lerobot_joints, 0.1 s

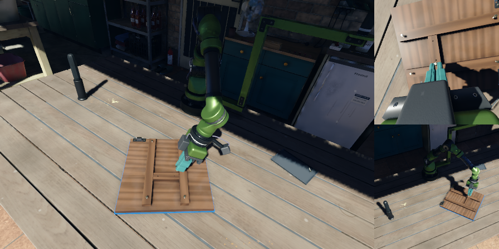R joints -28 35 10 96 -51 62 92, 423 201 74, 24 -27 -93, -78 -63 -2, 6. Camera 792 431 593, -67 -40 -62, -57 82 8
{"j1.pos": -27.9, "j2.pos": 34.8, "j3.pos": 9.7, "j4.pos": 95.8, "j5.pos": -51.1, "j6.pos": 62.0, "j7.pos": 91.7, "grip.pos": 6}

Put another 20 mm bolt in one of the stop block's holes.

{"j1.pos": -32.5, "j2.pos": 36.3, "j3.pos": 6.4, "j4.pos": 95.9, "j5.pos": -56.6, "j6.pos": 62.6, "j7.pos": 97.3, "grip.pos": 0}
